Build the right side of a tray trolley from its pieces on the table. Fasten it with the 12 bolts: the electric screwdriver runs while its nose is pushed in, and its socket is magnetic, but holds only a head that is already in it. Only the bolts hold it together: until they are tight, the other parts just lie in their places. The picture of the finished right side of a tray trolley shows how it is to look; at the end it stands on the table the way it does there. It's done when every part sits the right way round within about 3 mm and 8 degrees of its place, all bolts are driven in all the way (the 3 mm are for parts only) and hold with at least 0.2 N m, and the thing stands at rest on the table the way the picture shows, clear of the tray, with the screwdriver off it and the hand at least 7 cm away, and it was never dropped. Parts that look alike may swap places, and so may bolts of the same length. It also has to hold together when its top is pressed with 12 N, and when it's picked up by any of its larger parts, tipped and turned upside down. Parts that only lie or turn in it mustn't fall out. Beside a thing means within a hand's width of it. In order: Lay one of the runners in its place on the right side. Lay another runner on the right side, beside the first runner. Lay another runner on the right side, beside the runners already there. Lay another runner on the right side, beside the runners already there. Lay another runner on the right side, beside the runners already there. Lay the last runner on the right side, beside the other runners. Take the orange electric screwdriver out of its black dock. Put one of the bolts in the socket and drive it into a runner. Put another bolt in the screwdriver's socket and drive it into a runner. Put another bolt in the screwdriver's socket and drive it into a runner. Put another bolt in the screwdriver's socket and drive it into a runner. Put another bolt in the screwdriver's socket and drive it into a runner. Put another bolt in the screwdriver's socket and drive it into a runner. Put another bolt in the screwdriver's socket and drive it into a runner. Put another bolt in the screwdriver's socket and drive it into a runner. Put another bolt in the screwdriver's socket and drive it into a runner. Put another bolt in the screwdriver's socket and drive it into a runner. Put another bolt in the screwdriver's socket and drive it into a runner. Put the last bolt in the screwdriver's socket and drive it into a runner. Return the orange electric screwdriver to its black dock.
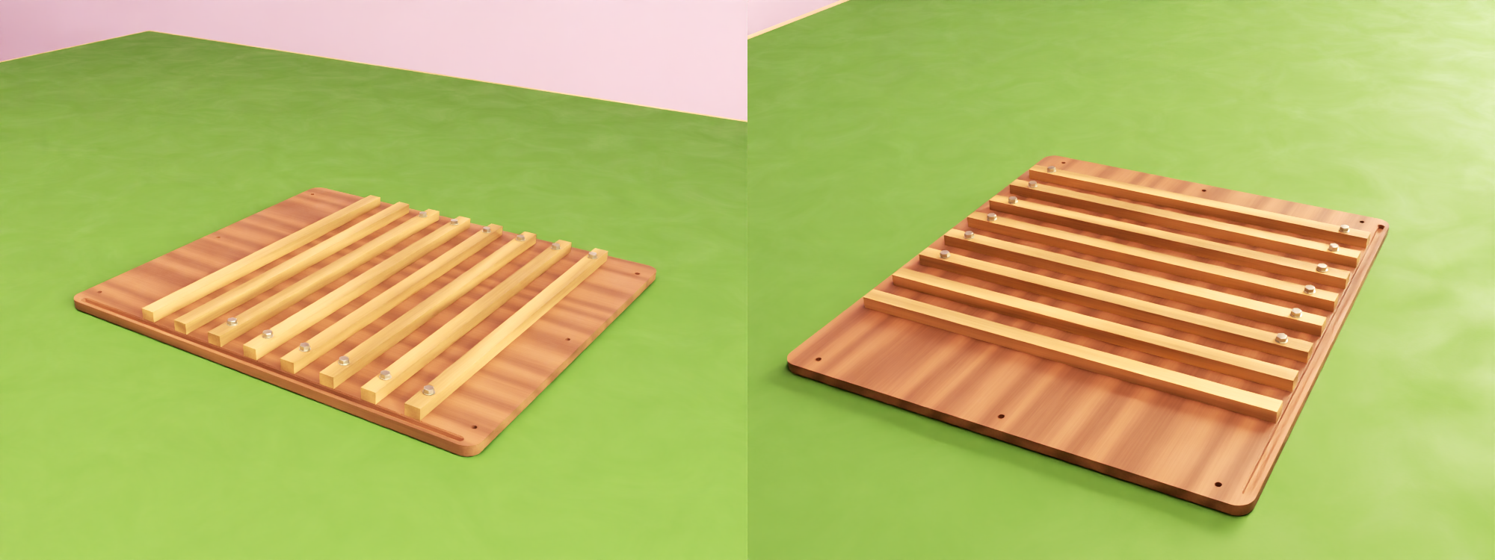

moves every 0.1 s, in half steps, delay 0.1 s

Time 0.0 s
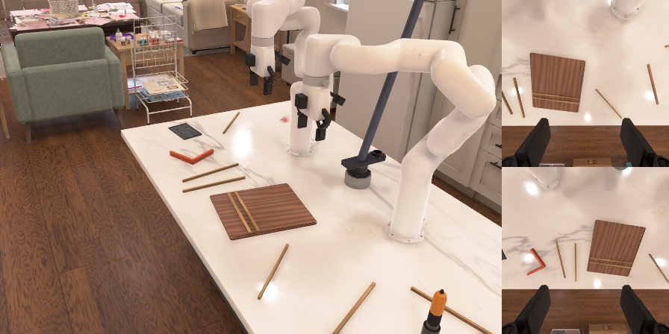C530 R509654654500600500545500411089e550612749 L546662583500600500545500411089e648613560

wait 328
L501502498
L499510493500498500500
L497520486500494500460
L497536477500488500460
L495552467500482500460
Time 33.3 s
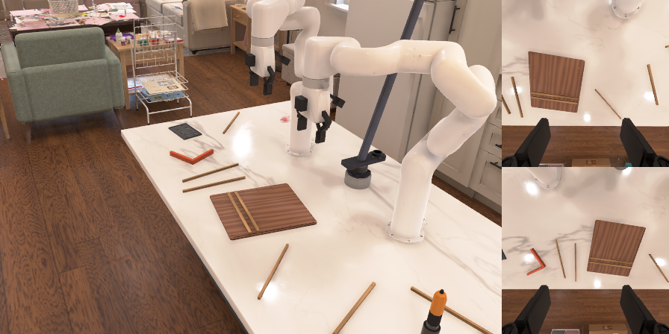C530 R509654654500600500545500411089e550612749 L545664582500600500547500412089e649613560

L493568456500478500500
L491576450500476500460
L489584445499474502460
L492588444499472502460
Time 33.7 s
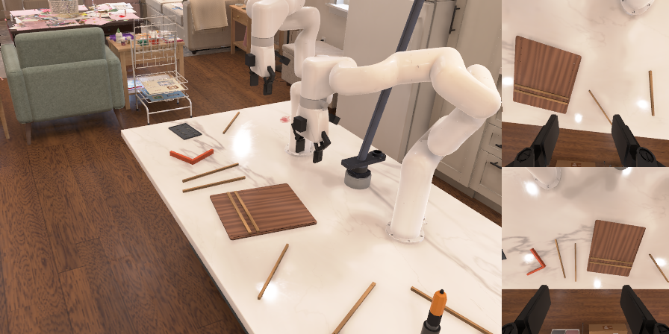C530 R509654654500600500545500411089e550612749 L544677573501600500560499420066e649613561

L492586444501472503465
L490586443501472503500
L488586442499472502500
L488586442499472502500
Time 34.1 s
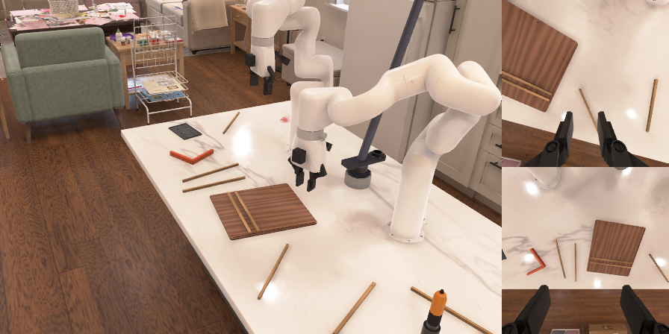C530 R509654654500600500545500411089e550612749 L542696561500600500575500434029e646612564

L490586443499472502500
L490586443499474502500
L492588448499476502500
L490580458499480502500
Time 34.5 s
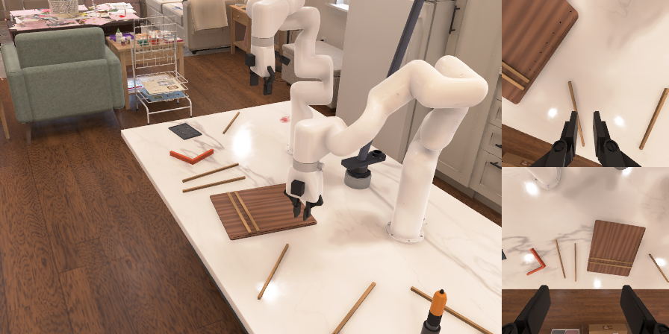C530 R509654654500600500545500411089e550612749 L539717548501600500588499452022e630609570

L493566471499486502500
L495554481499490502500
L497536488
L498520495
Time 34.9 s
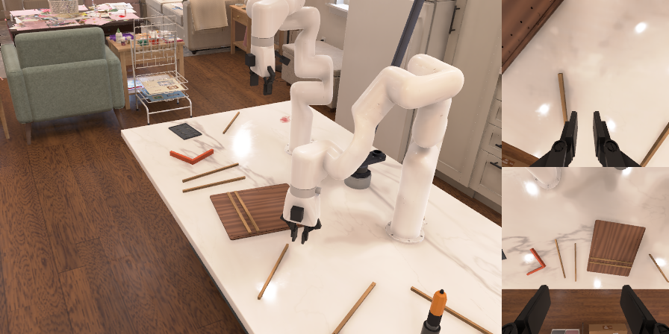C530 R509654654500600500545500411089e550612749 L538729542501600500592499461022e619610575

hold
L499502502
L499500502
hold
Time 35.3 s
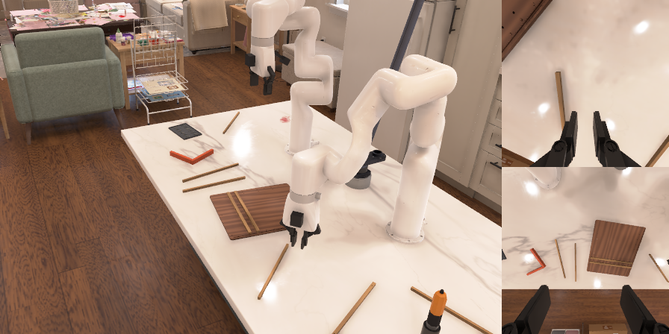C530 R509654654500600500545500411089e550612749 L538732542500600500592500461022e616610576

hold
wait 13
L497502501
L488506502
L479514504
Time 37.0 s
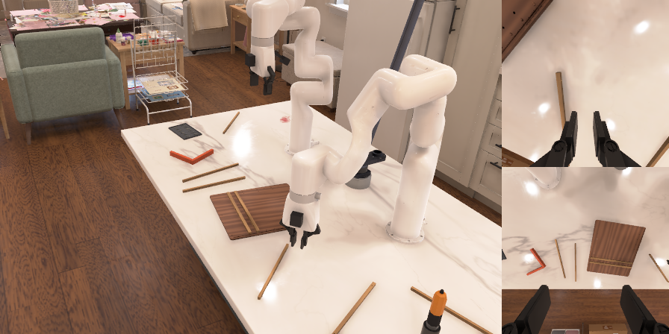C530 R509654654500600500545500411089e550612749 L537732542500600500592500461022e616610576

L465524505
L459532504500498500500
L457534503e434526532
L464536502
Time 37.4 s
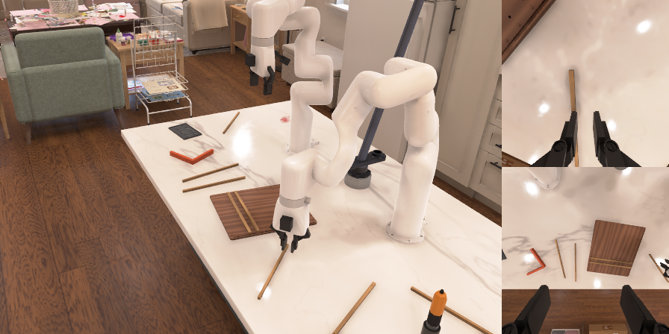C530 R509654654500600500545500411089e550612749 L530737543500600500593500462022e606613581

L475532502
L487528499
L494524499
L498518499
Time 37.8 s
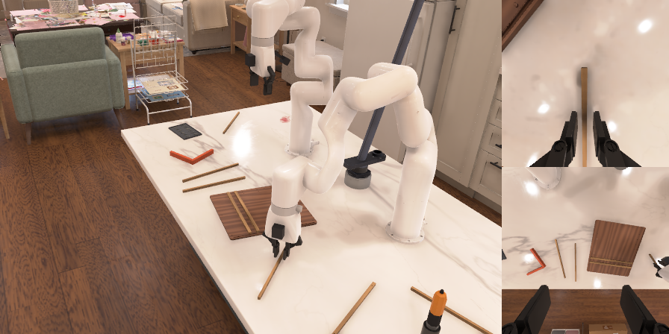C530 R509654654500600500545500411089e550612749 L525744543500600500592500462022e595618585

L501514498
L500508500
hold
hold
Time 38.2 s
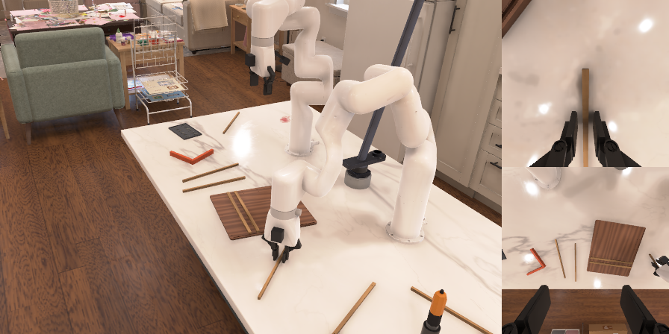C530 R509654654500600500545500411089e550612749 L525746543500600500592500462022e593619585

L500500500500500500478
hold
hold
hold
hold
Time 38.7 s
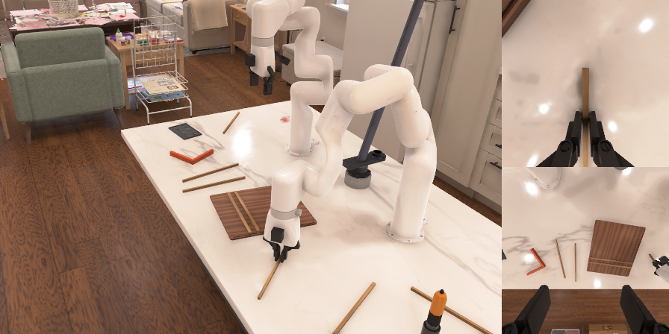C530 R509654654500600500545500411089e550612749 L525746543500600500593500462007e593619585

hold
hold
hold
hold
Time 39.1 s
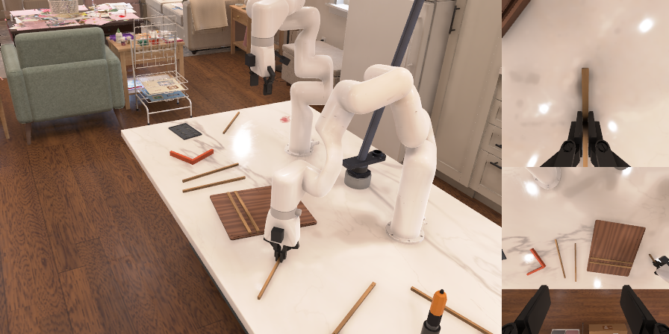C530 R509654654500600500545500411089e550612749 L525746543500600500593500462006e593619585

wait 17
R503502497496500498500 L500494500
R507502494493500497460 L500486500
R514506493487500494460 L498472499
R520512489482500490460 L500462500
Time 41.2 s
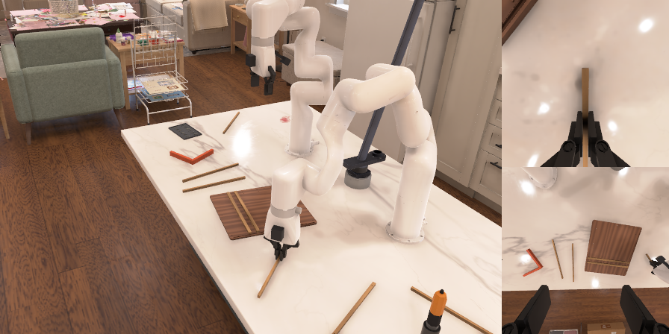C530 R510654653501600496545496411087e550613750 L525744543500600500592500462006e594618584

R527514483475500487460 L497446501
R533514479470500485460 L499438502500498500500
R538514477466500483460 L498436504502492501500
R538514477466500483467 L502444512504488500500
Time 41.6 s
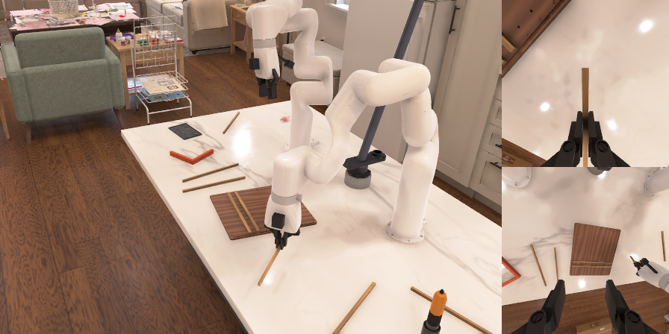C530 R516657650511597478544475414050e550616758 L525732543499600500593501463006e603614582

R538514477464500482500 L499450517506482501500
R538514477464500482500 L497456523507476503500
R539516475464500482500 L497466527510470502500
R540518474466500483500 L495472531512466503500
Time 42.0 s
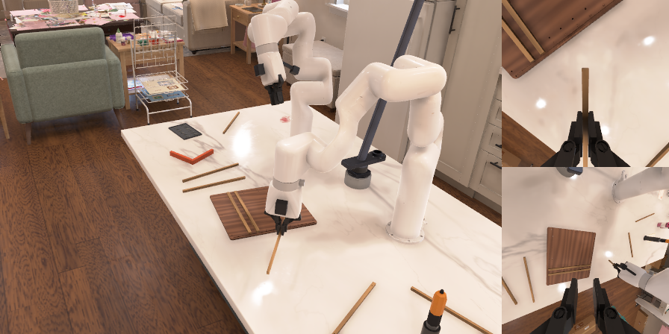C530 R524660644523586455539449423022e549623769 L525722547497600505598504478006e612611579

R533524473471500485500 L496476533513466501500
R532528472475500487500 L496474533513464501500
R526528474482500490500 L496474533513466501500
R519526476489500495500 L495472533513466501500
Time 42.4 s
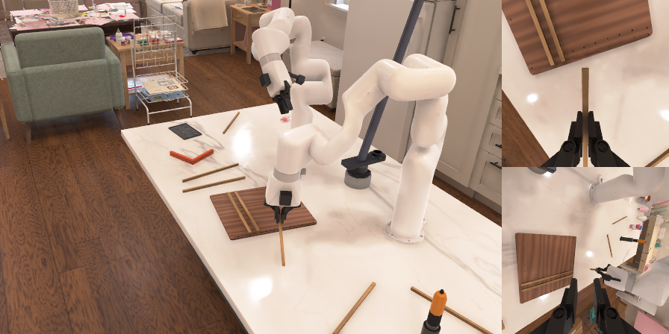C530 R531665639531573439533432435022e545628776 L524717554494599512600506505006e617610576

R515520480 L496472533513466499500
R510514487 L495472533513466499500
R505506493 L495472531514466497500
L496474533514466497500
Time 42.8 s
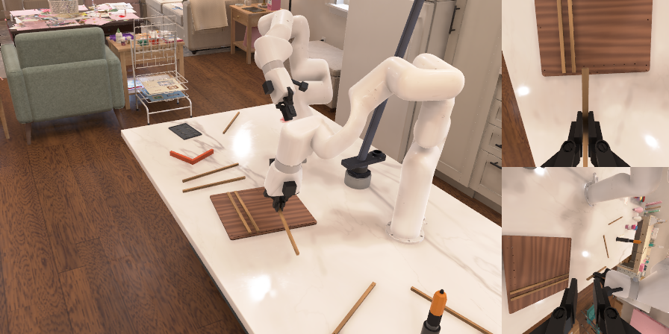C530 R534669635532571437532430437022e543628775 L523711561490598520595504531006e623609574

L495474533514466497500
L496474533514466497500e522500484
L495474531517466496500
L495474531517468496500
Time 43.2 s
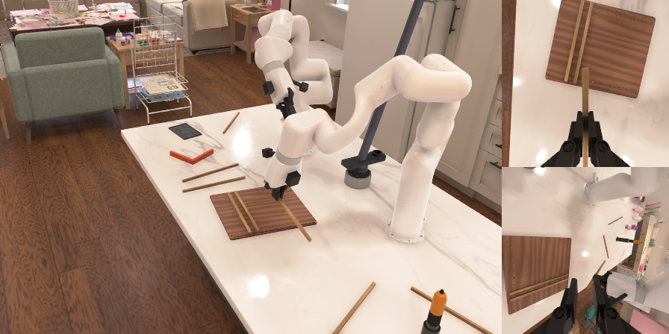C530 R534669635532571437532430437022e543628775 L522705568486595527584497554006e627609572

L496474535516468494500
L496474533516468494500
L496472535516468494500
L495472531516468494500
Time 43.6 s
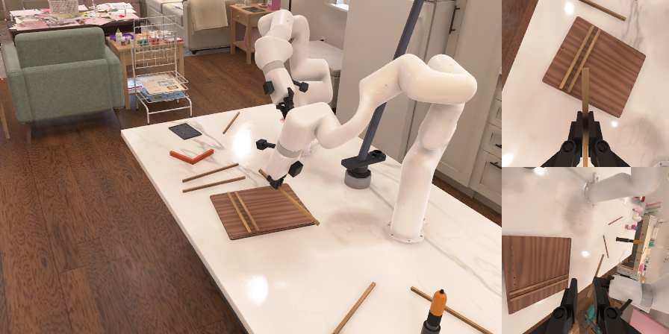C530 R534669635532571437532430437022e543628775 L521700575482592534568487572006e631609570

L496472535518468493500
L495474531519468491500
L495476533517470490500
L495474533517470490500
